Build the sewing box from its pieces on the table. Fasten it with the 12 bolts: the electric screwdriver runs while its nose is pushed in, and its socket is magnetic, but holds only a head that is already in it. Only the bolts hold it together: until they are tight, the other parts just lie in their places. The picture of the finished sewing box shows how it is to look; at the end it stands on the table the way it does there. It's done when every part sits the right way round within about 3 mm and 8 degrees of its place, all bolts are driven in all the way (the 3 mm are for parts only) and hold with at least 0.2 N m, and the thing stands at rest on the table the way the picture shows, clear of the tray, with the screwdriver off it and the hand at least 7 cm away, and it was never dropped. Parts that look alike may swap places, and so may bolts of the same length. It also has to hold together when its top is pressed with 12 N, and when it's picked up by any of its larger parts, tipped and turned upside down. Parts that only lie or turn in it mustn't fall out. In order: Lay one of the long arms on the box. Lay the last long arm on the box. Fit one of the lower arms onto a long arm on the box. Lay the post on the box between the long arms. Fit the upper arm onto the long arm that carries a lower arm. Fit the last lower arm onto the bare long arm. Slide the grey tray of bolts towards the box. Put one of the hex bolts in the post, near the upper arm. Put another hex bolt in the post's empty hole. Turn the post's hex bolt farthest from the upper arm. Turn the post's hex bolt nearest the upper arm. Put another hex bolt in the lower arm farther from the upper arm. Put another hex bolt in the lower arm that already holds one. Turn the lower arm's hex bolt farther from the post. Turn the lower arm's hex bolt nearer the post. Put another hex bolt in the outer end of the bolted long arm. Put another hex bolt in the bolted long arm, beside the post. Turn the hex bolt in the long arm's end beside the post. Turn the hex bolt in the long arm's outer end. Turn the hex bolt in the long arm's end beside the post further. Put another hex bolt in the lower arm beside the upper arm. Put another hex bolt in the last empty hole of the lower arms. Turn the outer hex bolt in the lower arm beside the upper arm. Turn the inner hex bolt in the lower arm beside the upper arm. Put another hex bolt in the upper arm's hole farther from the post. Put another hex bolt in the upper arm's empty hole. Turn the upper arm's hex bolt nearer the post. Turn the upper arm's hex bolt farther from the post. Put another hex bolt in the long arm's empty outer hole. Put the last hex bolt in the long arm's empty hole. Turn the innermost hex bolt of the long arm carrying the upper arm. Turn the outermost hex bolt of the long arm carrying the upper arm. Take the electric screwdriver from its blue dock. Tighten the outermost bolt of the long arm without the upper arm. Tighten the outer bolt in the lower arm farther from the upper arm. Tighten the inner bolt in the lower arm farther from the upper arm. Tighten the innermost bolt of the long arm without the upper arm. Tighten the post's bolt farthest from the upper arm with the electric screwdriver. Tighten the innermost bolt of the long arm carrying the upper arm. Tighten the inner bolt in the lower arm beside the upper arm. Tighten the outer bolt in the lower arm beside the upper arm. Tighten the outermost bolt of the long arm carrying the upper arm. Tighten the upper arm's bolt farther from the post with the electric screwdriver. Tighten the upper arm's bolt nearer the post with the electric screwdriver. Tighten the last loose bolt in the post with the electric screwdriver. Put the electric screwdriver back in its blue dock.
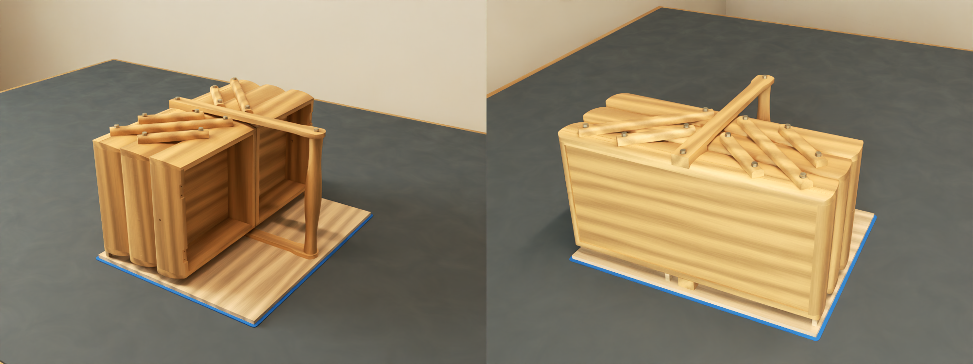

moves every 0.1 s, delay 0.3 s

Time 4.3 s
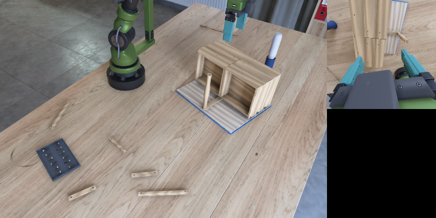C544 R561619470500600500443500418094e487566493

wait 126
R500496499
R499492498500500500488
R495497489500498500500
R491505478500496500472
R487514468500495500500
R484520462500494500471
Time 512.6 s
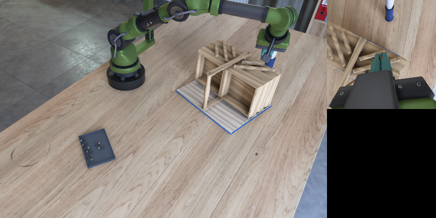C544 R593639467512586549597502474006e514594469

hold
hold
hold
hold
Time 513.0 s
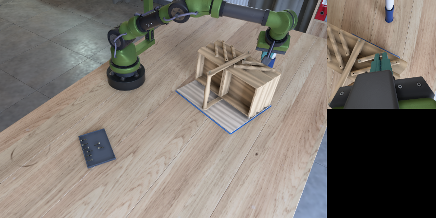C544 R594641468512586550597502474006e515595469

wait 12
R500501500
R500504500
R499506500
R499507500
R500506500
R500505500
R500504500
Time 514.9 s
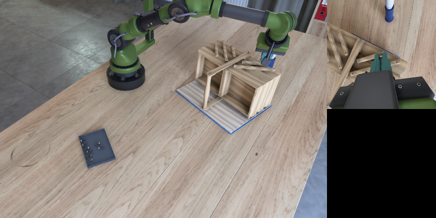C544 R594643468512586550597502474006e515595469

R500503500
hold
hold
hold
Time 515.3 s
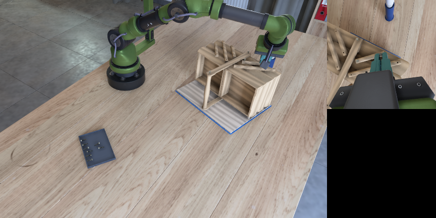C544 R594645468512586550597502474006e515595468

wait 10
R500501500500499500500
R500501500502497499500
R499501500503496499500
hold
R500501500
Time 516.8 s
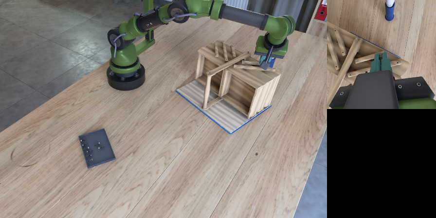C544 R594645468511586550597502475006e515595468

R500502500
hold
R500501500
R500501500
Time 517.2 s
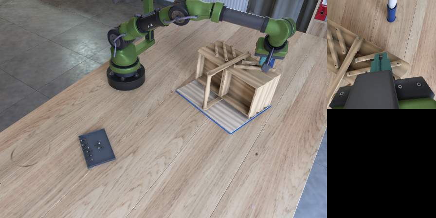C544 R593646468511584553598502478006e515597467

hold
hold
hold
hold
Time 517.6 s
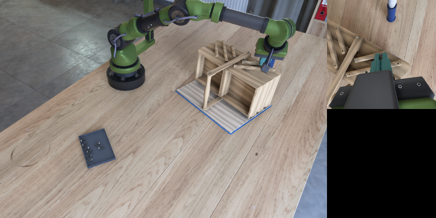C544 R593646468511584553598502478006e515596467

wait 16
R500500500499501500500
R500501500496503501500
R499501501494503501500
R499502501496502501500
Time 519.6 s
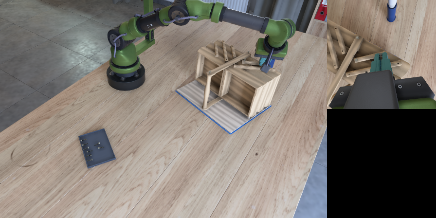C544 R593646468511584553598502478006e515596467

hold
R500503500
hold
R500502500
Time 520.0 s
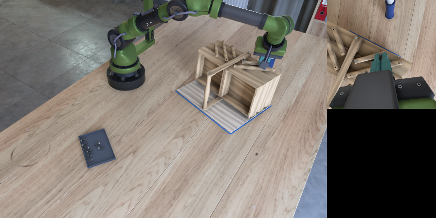C544 R593647468511587547597501474006e514593469

R500502500
R500502500
R500502500
hold
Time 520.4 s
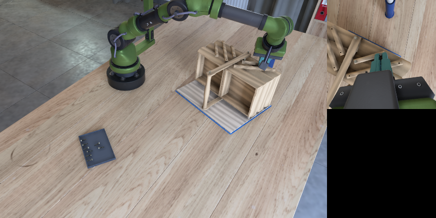C544 R593648468511588547597502474006e514594469

R500502500
hold
hold
hold
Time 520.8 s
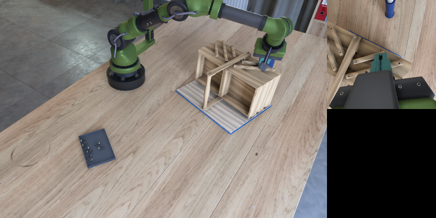C544 R593648468511587547597502474006e514594469

hold
hold
hold
hold
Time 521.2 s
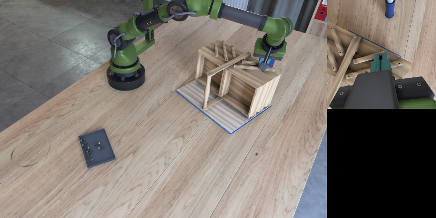C544 R593648468511587547597501474006e514594469

hold
hold
hold
hold
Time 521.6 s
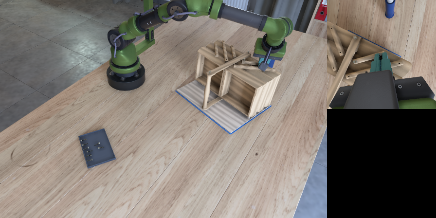C544 R593648468511587547597501474006e514594469

hold
hold
hold
hold
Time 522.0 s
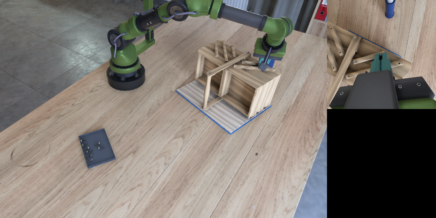C544 R593648468511587547597501474006e514594469

hold
R500502500500500500514
hold
R500502500500500500505
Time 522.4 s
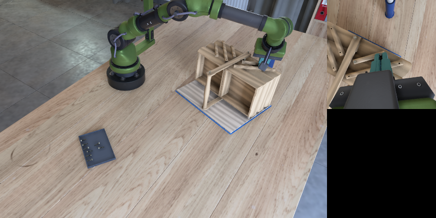C544 R593648468511587547597501474006e514594469

hold
hold
hold
R500500500499500500500
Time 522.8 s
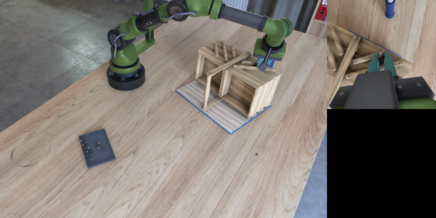C544 R593649468511587548597502474020e514594469

R500499500494500502500
R500499500488500503500
R501498501484500504500
R500498501483500504509
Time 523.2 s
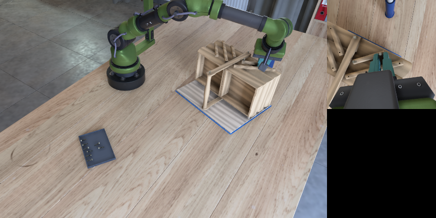C544 R593649468511587547597501474011e514594469

R501497502483500504500
R501497503484500504500
R501497504484500504500
R502498504484499504500
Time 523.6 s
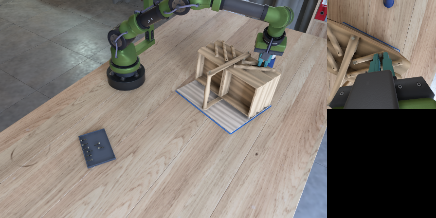C544 R593648468506596528597501474011e515591476

R502499503489485502500
R500500502495467500500
R499500500499458500500
R500500500500457500500
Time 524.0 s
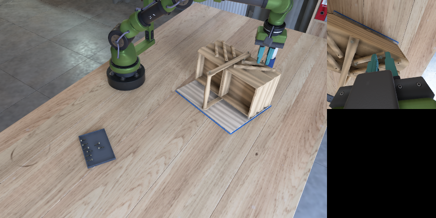C544 R594647470501600504597501474020e517590484

R500501500500470500500
R500501500500487500500
hold
hold
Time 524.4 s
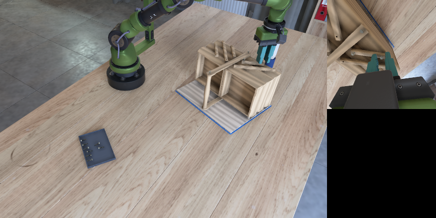C544 R594647470500600500596500528020e517590484

hold
hold
hold
hold
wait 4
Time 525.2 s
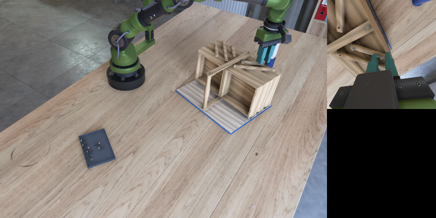C544 R594647470500600500592500539020e517590484

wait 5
R500499500503500501500
R500499499508500503500
R500500499509500504500
hold
hold
hold
R500500500500500500480
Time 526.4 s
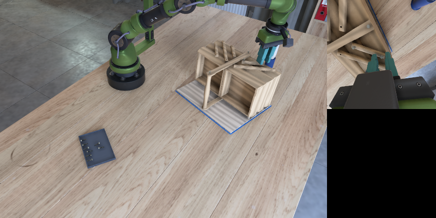C544 R594647470496600509592500539020e520594481

hold
hold
hold
hold
hold
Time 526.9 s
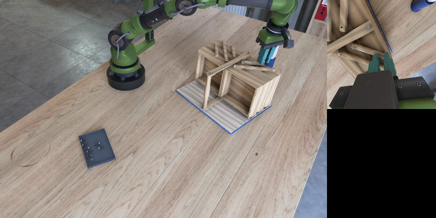C544 R594647470496599510592500539008e520595481

R499500500497500499500
R499501500492500497500
R499501500491512497500
R499501500495532499500
R499501499499547500500
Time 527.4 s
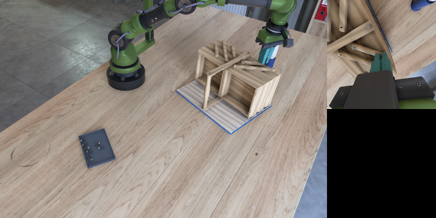C544 R594647470497600506592500539006e520594482

R500501500500552500500
R500501500500553500500e503500510
R500501499500553500500
R500501499500553500500
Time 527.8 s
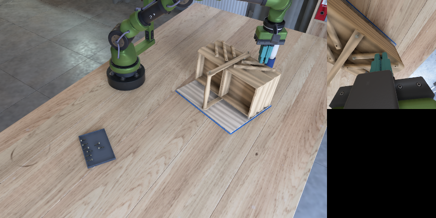C544 R594647470500600501599500490006e517589485

R500501499500553501500
R500501500500553501500
R499501500499553501500
R499501500500552500500
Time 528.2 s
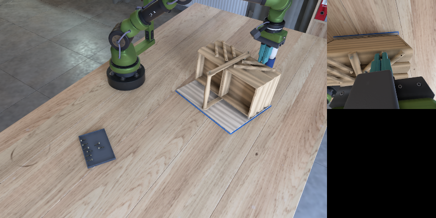C544 R594647470500600501564500423006e518589488

R499502500500552500500
R500502500500553500500
R500502500500553501500
R499502500501553500500
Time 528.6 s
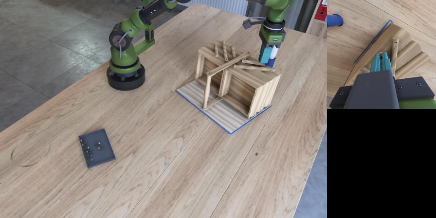C544 R594647470501600500491500400006e518589491

R499501500500553500500
R499501501500553500500
R500501501500552500500
R500502501501552500500
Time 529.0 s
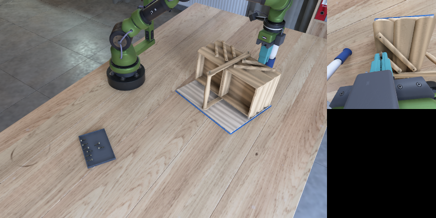C544 R594647470501600500424501435006e519590494

R500502501501553500500
R500502501500553500500
R500502501500552500500
R500502501500552500500e505507510
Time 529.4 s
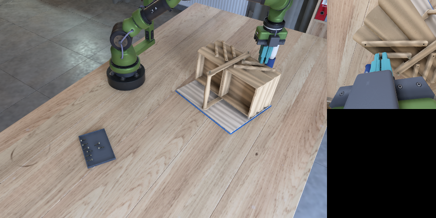C544 R593647470500600500400500507006e520591497

R500502501500553500500
R500501501500553500500
R500501501501553500500
R499501502501553500500
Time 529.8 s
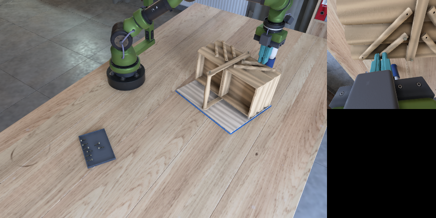C544 R593647470500600500434500575006e522593500

R500501502500552500500
R500501502500541500514
R500502501501521500500
hold
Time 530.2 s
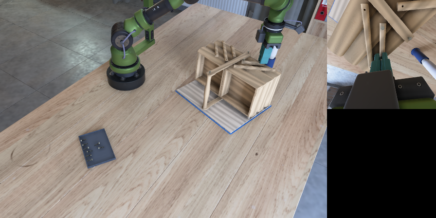C544 R593647470500600500506500600006e523595503

R500501501500500500500
hold
hold
R500499500500488500500
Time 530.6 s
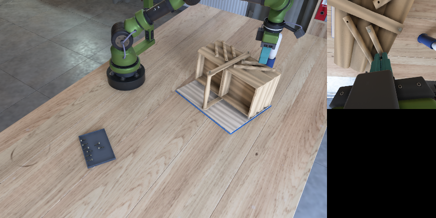C544 R593647470500600500534500594009e524596505

R500499500500467500500
R501499499500452500500
R500499500500448500500
R500499500500448500500
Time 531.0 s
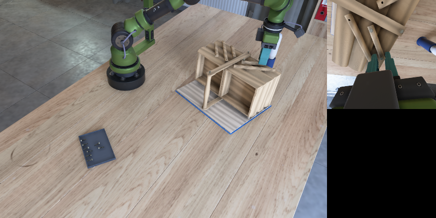C544 R593647470499600500521500598020e524596505

R500500501500447500500
R500501500500447500500
R500500500500448500500
R500500499500448501500
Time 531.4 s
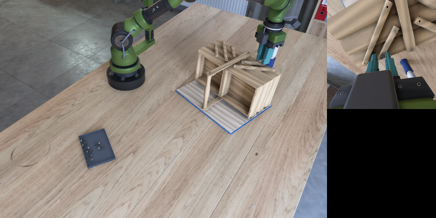C544 R593647470500600500448500585020e522593502

R500500500500447501500
R500500501500447500500
R500500501500448500500
R500500500500448500500e499499496
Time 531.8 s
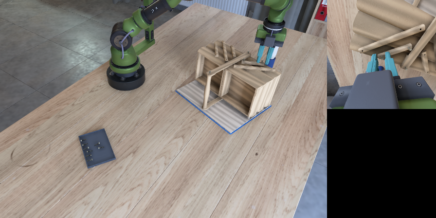C544 R593647470500600500403500524020e521592498

R500500499500447501500
R500500500500447501500
R500500501500448500500
R500499500500448500500
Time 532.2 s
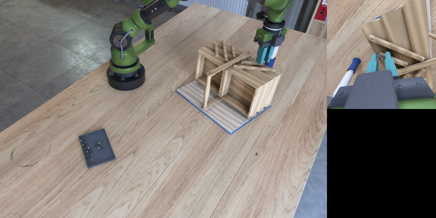C544 R593647470500600500414500449020e520590496

R500499500500447500500
R500500499500447501500
R500500500500447501500
R500501500500448500500
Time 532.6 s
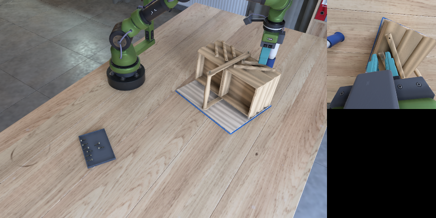C544 R593647470500600500475500403020e519590493

R500500500500448500500
R500500500500447500500
R500500500500447500500
R500500500500447500500
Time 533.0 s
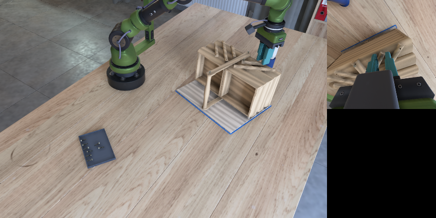C544 R594647470500600500550500413020e518589489

R500500500500448501500
R500500500500448501500
R500500500500447500500
R500501500500459500500
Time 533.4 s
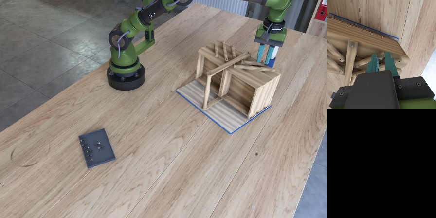C544 R594647470500600500596500474020e517589487

R500500500500480500500
R500500500
hold
R500500500500500500500
